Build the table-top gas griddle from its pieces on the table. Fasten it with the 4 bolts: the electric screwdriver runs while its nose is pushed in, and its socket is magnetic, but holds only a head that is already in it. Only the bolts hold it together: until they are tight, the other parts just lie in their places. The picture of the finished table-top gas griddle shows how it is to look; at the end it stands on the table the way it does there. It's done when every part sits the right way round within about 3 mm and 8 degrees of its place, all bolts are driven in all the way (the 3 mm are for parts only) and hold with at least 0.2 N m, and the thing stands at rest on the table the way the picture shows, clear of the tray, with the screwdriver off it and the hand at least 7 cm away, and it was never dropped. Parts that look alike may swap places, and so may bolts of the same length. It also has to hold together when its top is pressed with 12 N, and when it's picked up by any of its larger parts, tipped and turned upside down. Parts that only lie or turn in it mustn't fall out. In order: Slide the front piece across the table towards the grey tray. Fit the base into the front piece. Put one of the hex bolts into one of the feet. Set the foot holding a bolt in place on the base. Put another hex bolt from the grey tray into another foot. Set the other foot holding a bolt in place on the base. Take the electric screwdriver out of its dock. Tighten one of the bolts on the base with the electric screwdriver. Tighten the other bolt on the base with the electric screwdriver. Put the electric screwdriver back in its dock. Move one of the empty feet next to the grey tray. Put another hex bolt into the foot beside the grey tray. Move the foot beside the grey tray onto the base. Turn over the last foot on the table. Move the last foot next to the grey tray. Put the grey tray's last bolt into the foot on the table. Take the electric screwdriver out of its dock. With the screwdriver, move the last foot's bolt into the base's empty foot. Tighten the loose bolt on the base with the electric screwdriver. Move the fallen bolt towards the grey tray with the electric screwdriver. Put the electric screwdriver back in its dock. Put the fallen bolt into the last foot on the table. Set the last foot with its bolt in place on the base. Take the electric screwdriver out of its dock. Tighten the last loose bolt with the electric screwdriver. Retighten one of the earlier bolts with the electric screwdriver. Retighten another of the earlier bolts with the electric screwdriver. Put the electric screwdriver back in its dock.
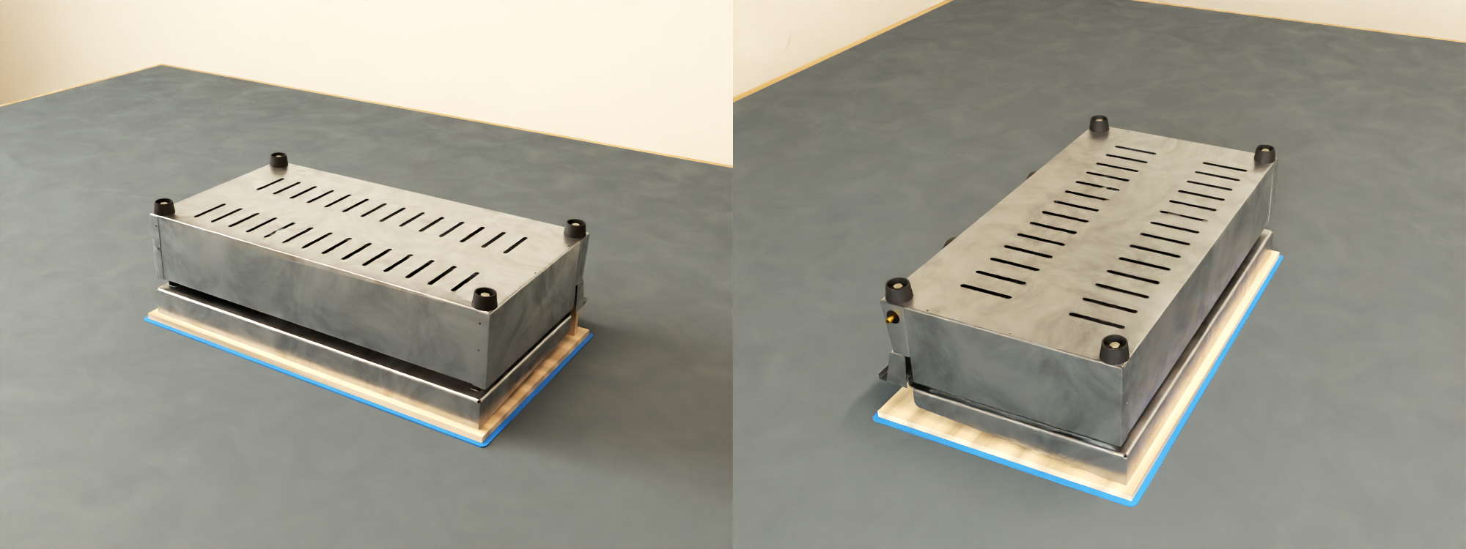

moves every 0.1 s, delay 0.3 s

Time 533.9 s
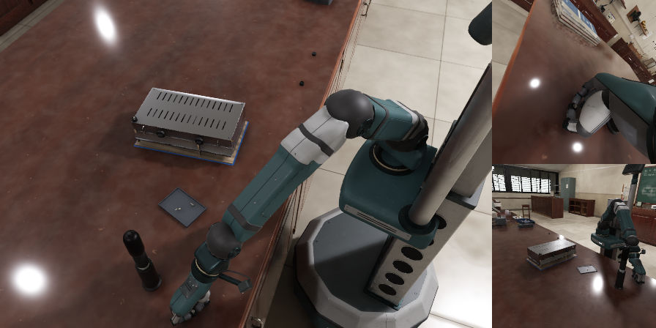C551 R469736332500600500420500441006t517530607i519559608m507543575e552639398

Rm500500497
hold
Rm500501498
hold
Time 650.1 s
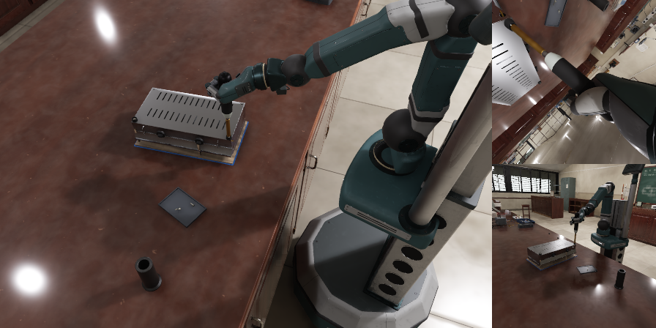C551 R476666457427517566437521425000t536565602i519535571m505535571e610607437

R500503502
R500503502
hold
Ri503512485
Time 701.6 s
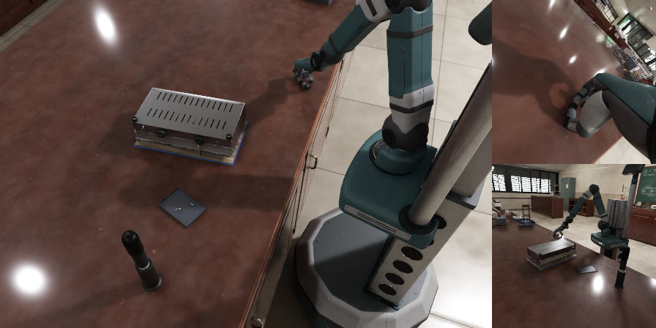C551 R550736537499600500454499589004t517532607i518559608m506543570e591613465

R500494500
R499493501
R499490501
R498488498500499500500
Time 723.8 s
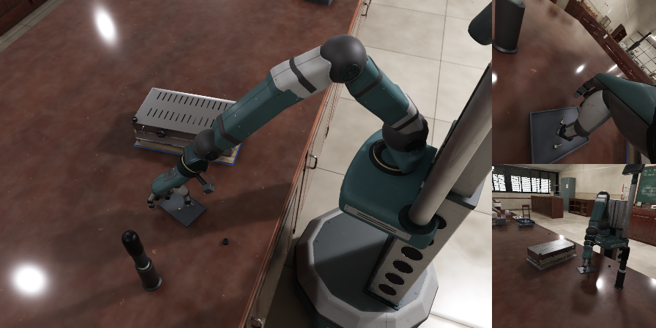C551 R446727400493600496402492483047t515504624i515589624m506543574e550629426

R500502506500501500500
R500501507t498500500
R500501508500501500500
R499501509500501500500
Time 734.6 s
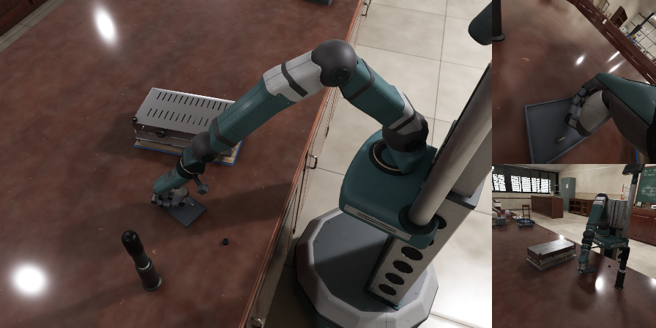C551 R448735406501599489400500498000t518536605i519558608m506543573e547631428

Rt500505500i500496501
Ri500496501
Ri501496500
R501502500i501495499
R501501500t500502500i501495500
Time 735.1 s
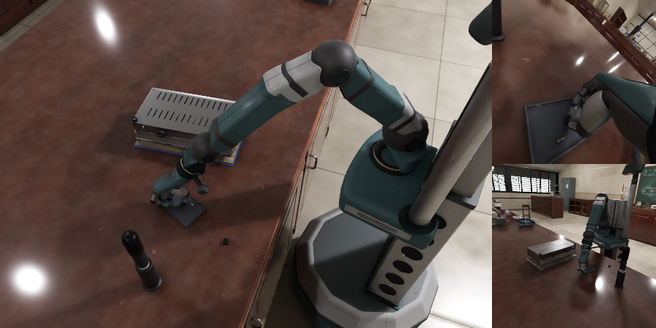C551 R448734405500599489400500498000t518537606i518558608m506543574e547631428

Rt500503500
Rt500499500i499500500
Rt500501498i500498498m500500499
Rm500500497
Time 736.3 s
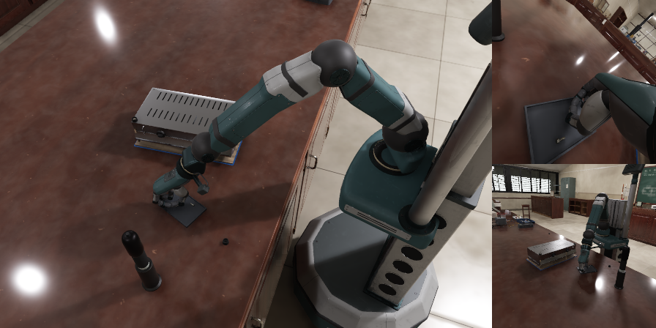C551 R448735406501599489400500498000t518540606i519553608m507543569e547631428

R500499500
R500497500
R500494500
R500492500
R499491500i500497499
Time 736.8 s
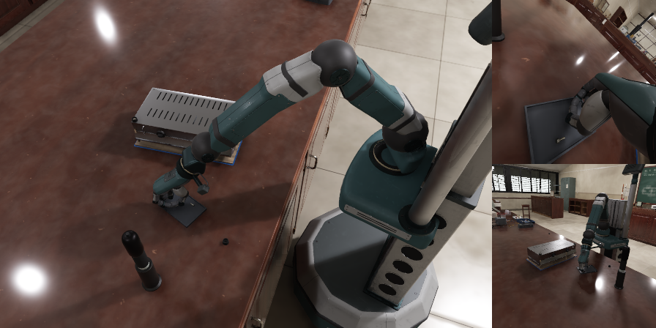C551 R448734406501599489400501498000t518540606i519553608m507544566e547631428

R499492500
R500495500
hold
hold
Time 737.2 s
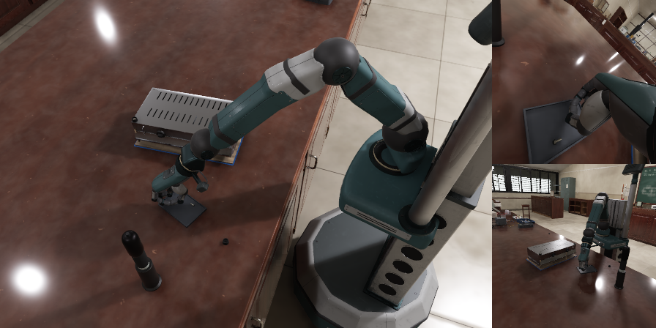C551 R448731405501599489400501498000t518540606i519552608m507544566e549629428

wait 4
R505500494498501501500
R511500486495503501500
R516500479493505501500
R518501475492505501500
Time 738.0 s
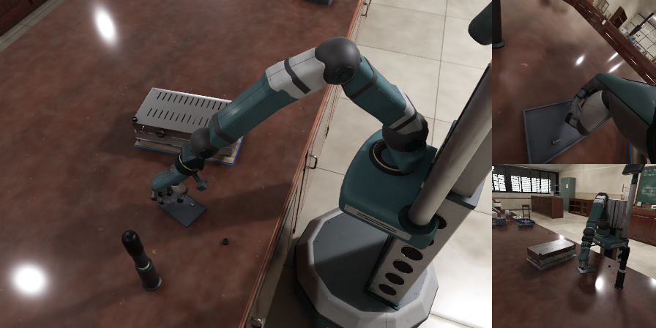C551 R449731405500599488400500498000t518540606i519552608m507544566e549629428

R519502473491505502500
R520502473490505501500
R521502474490505501500
R520501474490505501500
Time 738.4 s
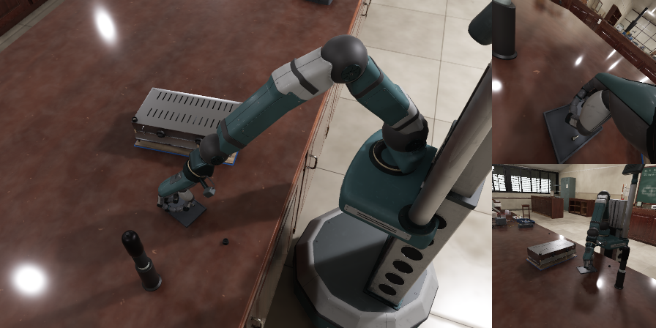C551 R456731395497597477400498505000t518540606i519552608m507544566e553626425

R519502474490505500500
R518501474490504500500
R517503476491504500500
R516506480492503500500
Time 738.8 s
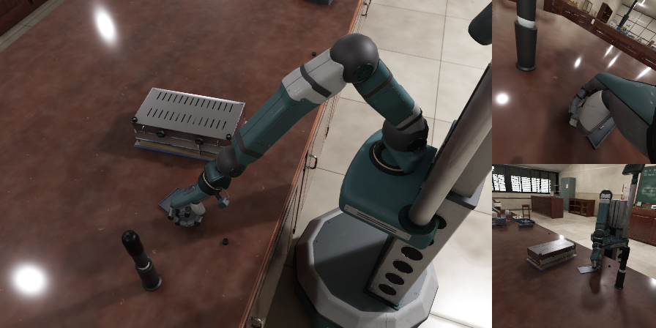C551 R464731384494593464401498513000t518540606i519552608m507544566e557624422

R511509487
R505510494498500500500
R502508498
hold
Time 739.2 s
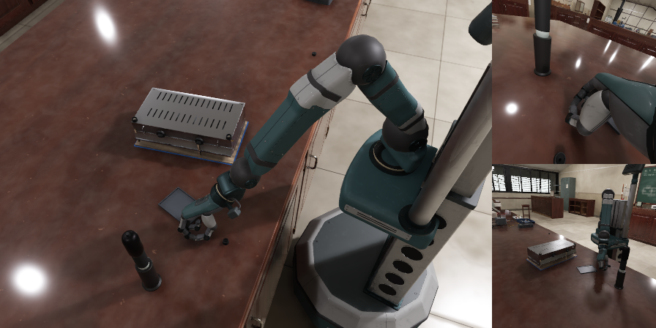C551 R470733376492589455402500517000t518540606i519552608m507544566e558623419

hold
hold
hold
hold
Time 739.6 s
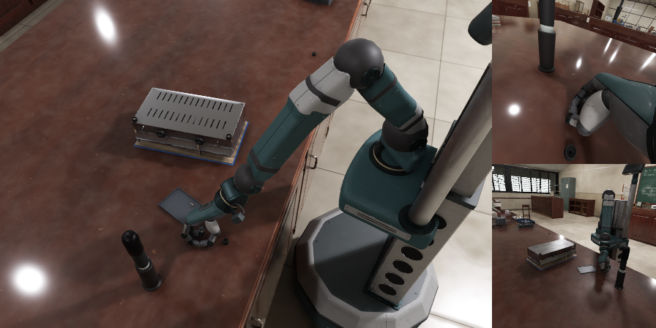C551 R470735375492589455402500517000t518539606i519552608m507544566e557624419

hold
hold
R500501500i501497498
hold
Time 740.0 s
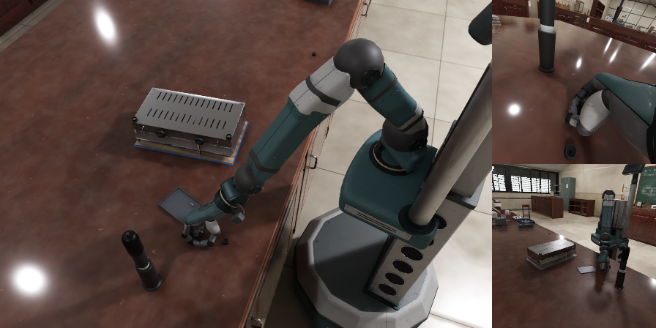C551 R470735375492589455401500517000t518539606i519552608m507544566e558624419

hold
hold
hold
hold
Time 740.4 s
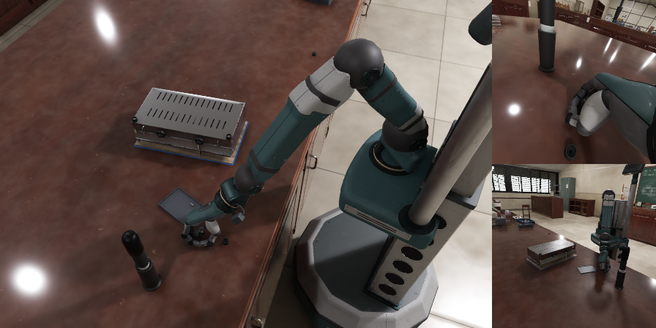C551 R470735375492589455401500517000t518539606i520552608m507544566e557624419

hold
Rt500501500i500499499
Rt500499500i500501500
Rt500497500i500502500
Rt500495500i500505500
Rt500491501i499509500m500500502
Rt500491501m500499505
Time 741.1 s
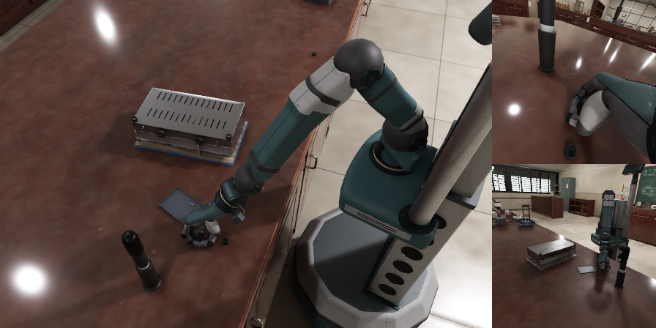C551 R470736375492589455401500517000t518539606i520553608m507544566e557624419

Rt500492501m500500506
Rt499494501i499501500m500500505
hold
Rt499501499i500498499
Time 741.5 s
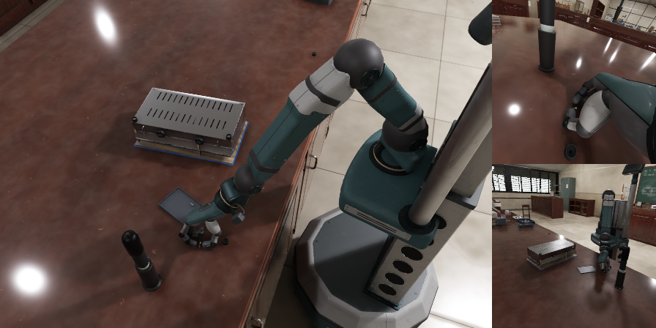C551 R470735375492589455401500517008t518530606i519562608m507544571e557624419

Rt500507498i501495498m500500499
Rt501511496i502491495m500500497
Rt501512496i502491495
Rt500498502i499505503m500500502
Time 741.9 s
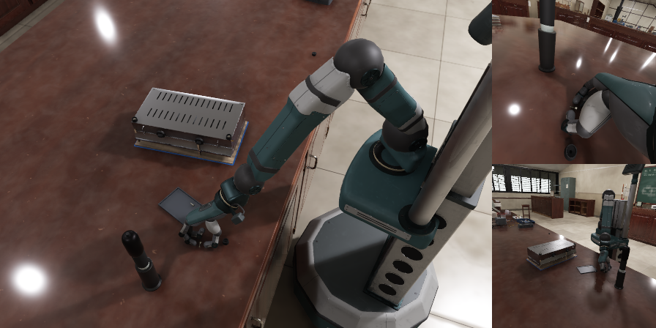C551 R470736375492589455401500517004t518532605i519558606m507544573e557624419

Rm500500502
Ri498508504m500500503
R500498501t499497501
R501494503500501500500
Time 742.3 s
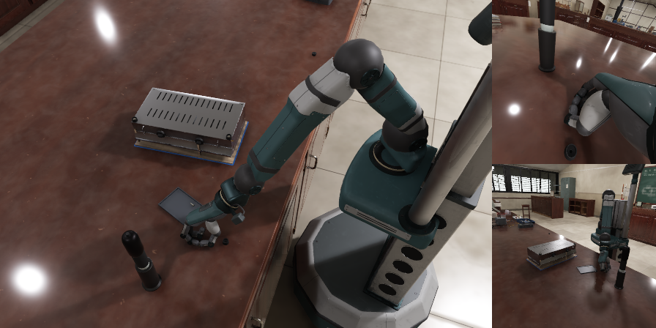C551 R470736375492589455401500517004t518534606i518560607m507544573e557624419

R502490506499502500500
R503487511499503500500
R504488514499504500500
R503489514499503500500
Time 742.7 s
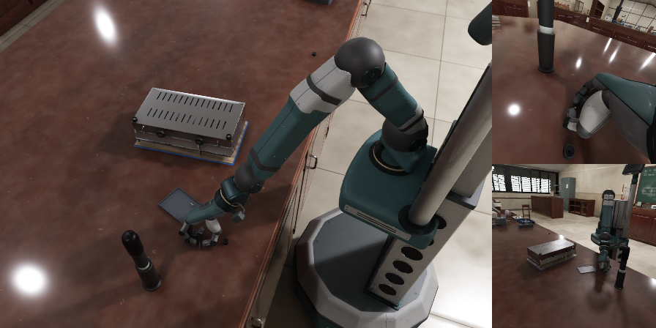C551 R470733376491588454402500518006t517532606i518562608m507544574e559623420

R502492509499502500500
R500496505
R500499502
R500500501500500500500
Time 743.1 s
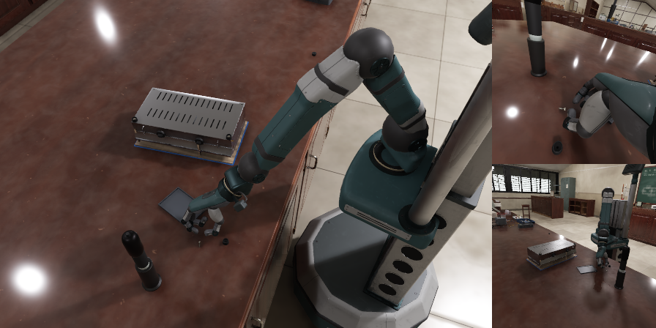C551 R472729381489588453403500523006t517532606i518562608m507544574e563620422

R500500500
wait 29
R499501499501499500500
R497505495504496499500
R496509490506493499500
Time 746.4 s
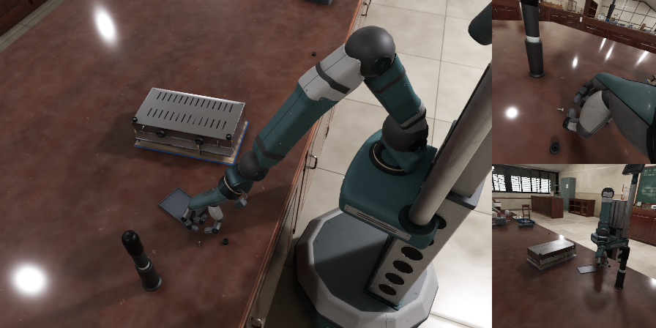C551 R471729382489588453403500523006t517532606i518562608m507544574e563620423

R495511488508491498500
R496510489507492499500
R497510493504495499500
R499509497
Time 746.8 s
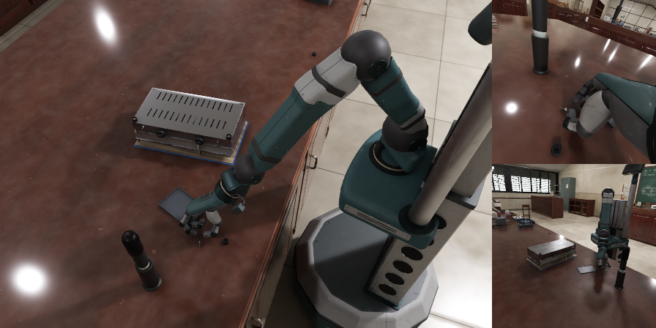C551 R470732379494591459401500514006t517532606i518562608m507544574e560622421

hold
hold
hold
hold
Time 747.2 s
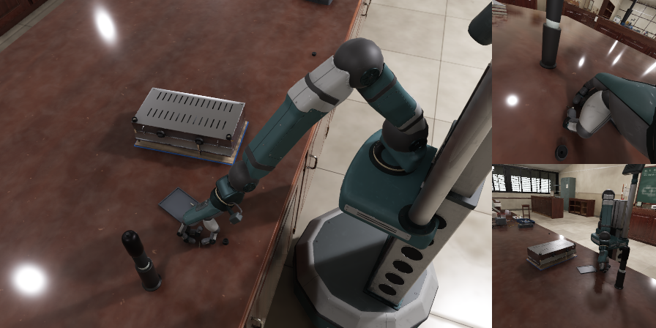C551 R469735377497593463401501510006t517532606i518562608m507544574e557624419

hold
hold
R500501500
Ri500500499
hold
R501501500
hold
R500501500i500500501
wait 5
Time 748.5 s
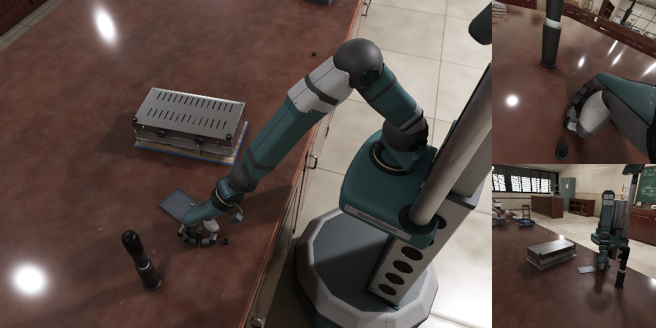C551 R470735377497593462401501510006t518532606i518562608m507544574e557624419

Ri499501501
Rt500499501
hold
hold
hold
Ri499502501
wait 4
R500501500
R500500500
R501499500
R502500500500499500500
Ri500501500
R501502500t500501500
R500502500500500500500
hold
R500502500i500499500
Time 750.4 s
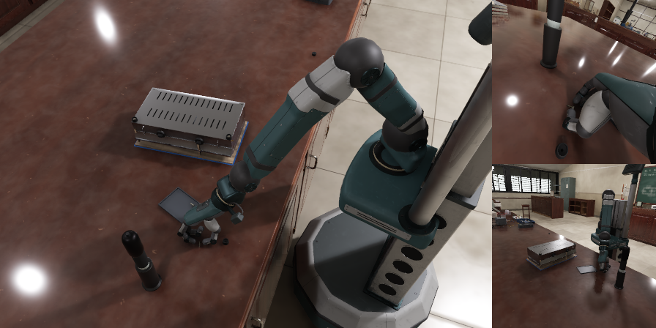C551 R470735377497593463400500509007t518532606i518563608m507544574e557624419

hold
Rt500500499
Ri500499500
Ri500498500
hold
hold
Rt500500501
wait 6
R501501500
R501500500
R500499500
R499500500
hold
R500501500i500501500
Ri500501500
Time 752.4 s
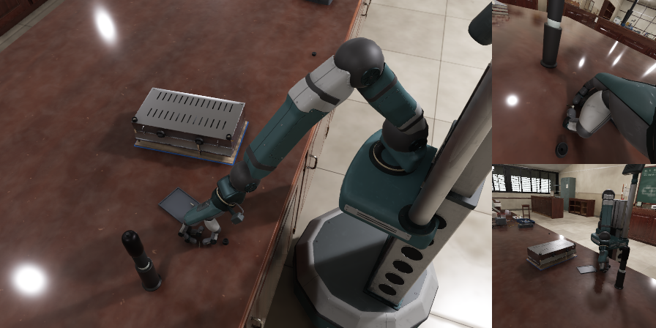C551 R470735377497593463400501509006t518532607i518562608m507544574e557624419

R500501500
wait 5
Rt499499500
hold
hold
R500501500
hold
Ri499501500
hold
hold
Rt500504500i500496500
hold
Rt500504500i501495500
Rt500503500i501495500
hold
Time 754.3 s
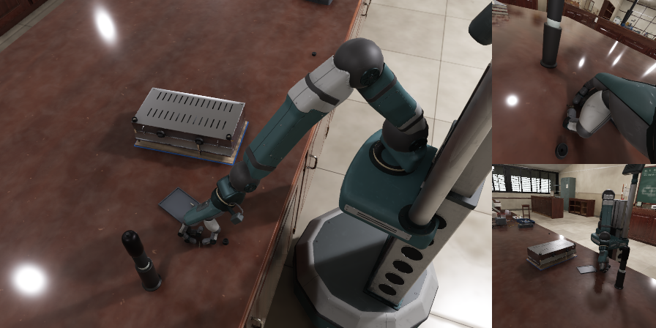C551 R470736377497593463400501510002t518534606i518559607m507544574e557624419

Rt500498500i500496500
Rt500496500i500496500
Rt500499500i500499500m500500499
Rm500500498
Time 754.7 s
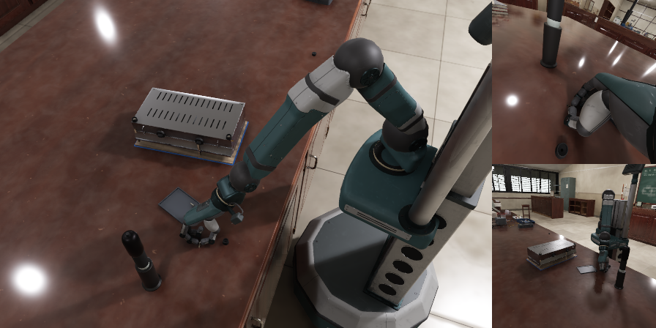C551 R470736377497593463400501510000t518536606i519555608m507544574e557624419

Rt500502500m500500497
Rt500502500i500499500
Rm500500498
hold
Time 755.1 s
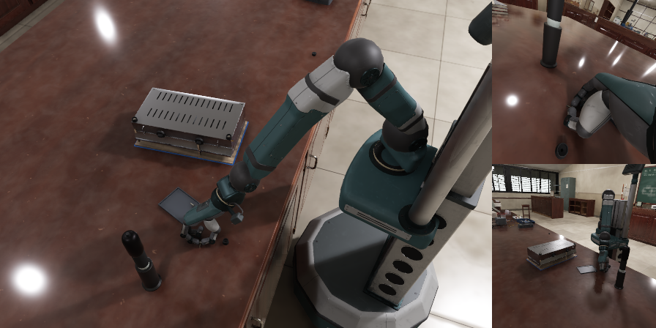C551 R470736377497593463400501510000t518535606i519553607m507544572e557624419

hold
hold
hold
hold
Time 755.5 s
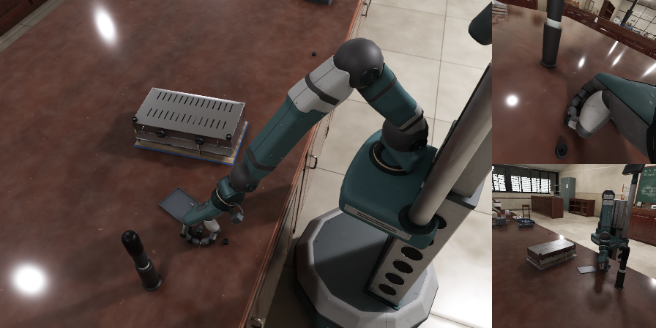C551 R470736377497593463400500510000t518535606i519553608m507544570e557624419

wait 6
R500500500
R500498500
R500497500
R500495500
R500492500i500499499
R500491500
R500493500
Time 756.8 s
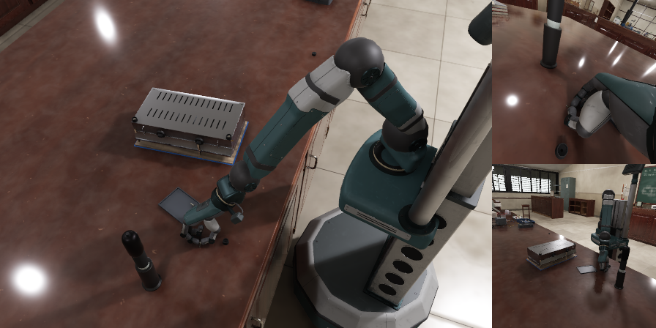C551 R470735377497593463400501510000t518536606i519553608m507544570e558624419

R500496500
hold
R500499500
hold
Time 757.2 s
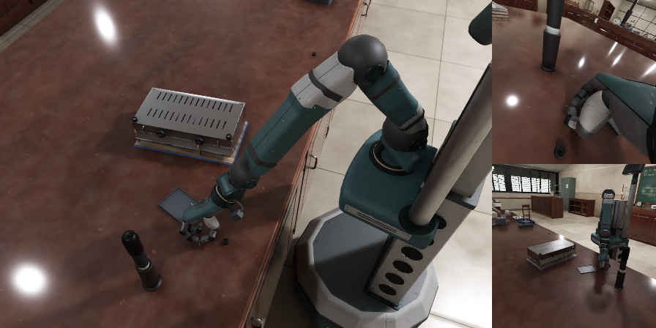C551 R470732377497593463400501510000t518536606i519553607m507544570e559623420

Ri500499500
hold
hold
Rt499502499
hold
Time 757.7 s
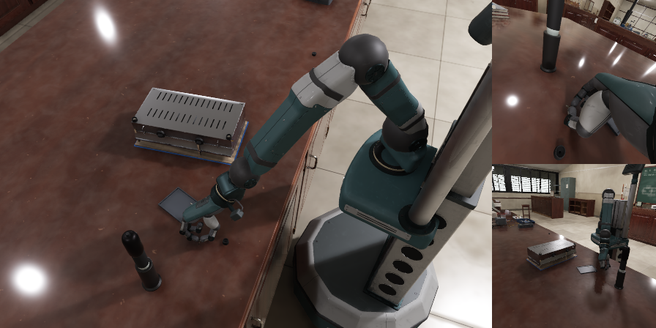C551 R470732377497593463400501510000t518536606i519553608m507544570e560623420

Rt500502499
hold
hold
hold
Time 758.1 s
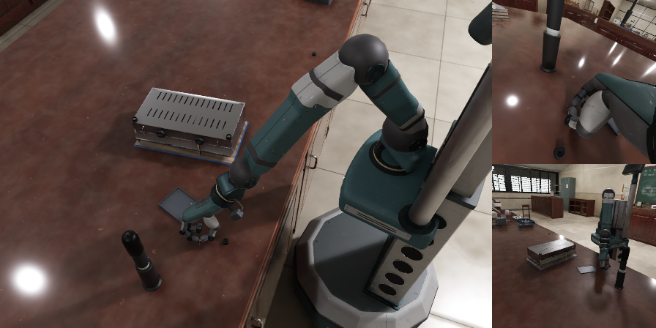C551 R470732377497593463400501510000t517536606i519553608m507544570e560623420

hold
hold
hold
hold
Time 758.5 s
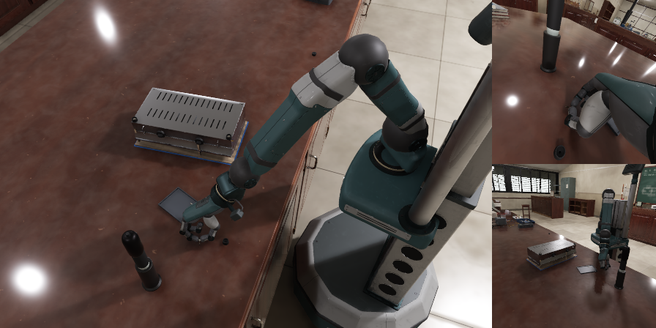C551 R470732377497593463400501510000t517536606i519553608m507544570e560623420

R500499500
R501495499502497501500
R502492499504494503500
R504492499507490506500
R506496499509487507500
R506497498510486508500
R506497498510486508500
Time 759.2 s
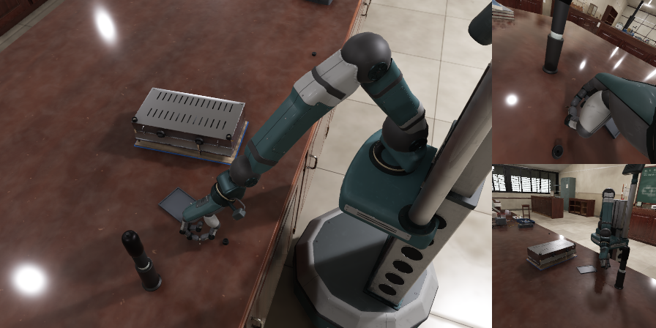C551 R471729377496595468400496502000t517536606i519553608m507544570e561621420

R506497499510486508500
R506498499511486508500
R506498499511486509500
R507498499510486509500
